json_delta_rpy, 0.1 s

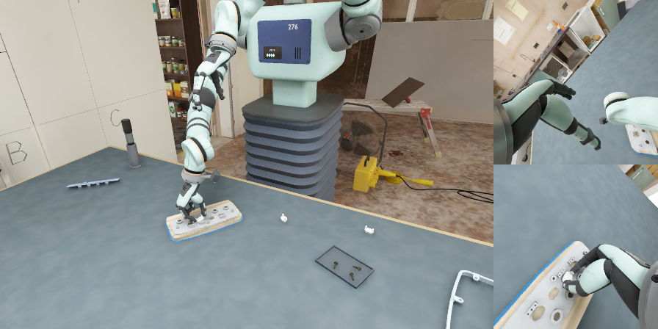R 510 -63 37, -31 19 -93, 78 -51 -36, 9, tips 13 24 104, 13 53 105, 6 37 55. L 468 -11 370, 0 1 -100, -100 0 0, 81, tips 13 10 103, 18 -89 104, 3 -89 105. Base. Camera 1032 449 549, -75 -49 -44, -52 85 -4

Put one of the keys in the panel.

{"right": {"position": {"x": 0.6, "y": 0.2, "z": -0.7}, "grip": 0.00}}
